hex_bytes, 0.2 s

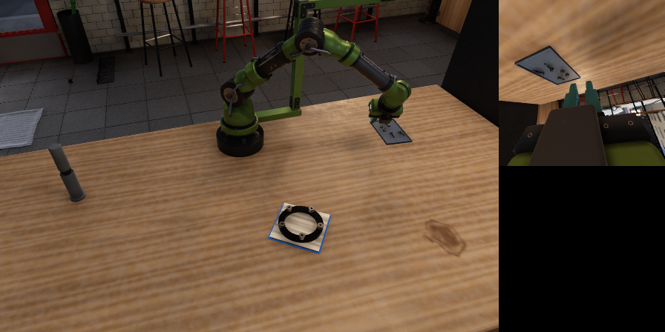R 429 694 1057, 5 79 61, -100 0 9, 17. Camera 782, -1 65 76, 100 2 0

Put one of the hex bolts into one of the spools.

79E7078AA9137CD96BD1B
